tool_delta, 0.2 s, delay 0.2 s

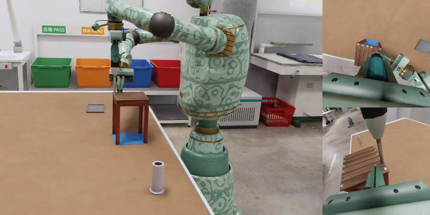R -167 374 1528, 3 49 -87, -100 -1 -4, 2. L -187 233 1494, 0 100 0, -23 0 97, 34. Base. Camera 588, 1 28 96, 100 -5 0

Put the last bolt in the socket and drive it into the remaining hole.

R497500502500499500498 L501500497500500500466 B500500500
